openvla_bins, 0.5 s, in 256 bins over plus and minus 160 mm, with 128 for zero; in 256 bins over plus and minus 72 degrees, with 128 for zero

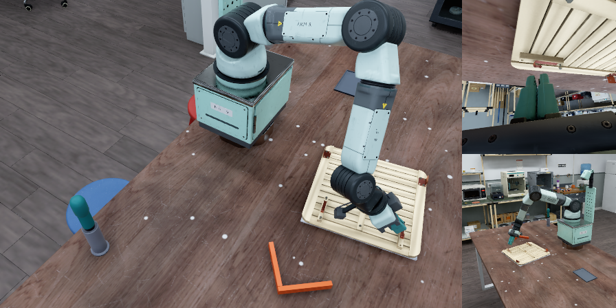R 419 179 959, 68 52 53, -5 -68 73, 6. Camera 903, 0 -68 -73

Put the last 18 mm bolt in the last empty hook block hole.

127 155 131 130 132 126 9
